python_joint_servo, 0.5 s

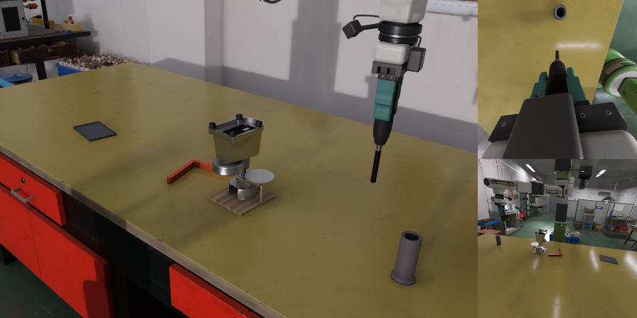R joints 17 85 86 75 -84 -92 -13, 635 -469 1081, 0 1 -100, -98 -20 0, 33. Torso joints 529. Base. Camera -120 -802 1346, 67 61 -43, 68 -73 2
arm.servo_j([0.292, 1.478, 1.509, 1.313, -1.470, -1.613, -0.235])
arm.gripper.move(0.033)
torso.move(0.529)
base.move(0.000, 0.000, 0.000)

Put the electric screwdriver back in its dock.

arm.servo_j([0.565, 1.445, 1.499, 0.913, -1.427, -1.551, -0.141])
arm.gripper.move(0.000)
torso.move(0.534)
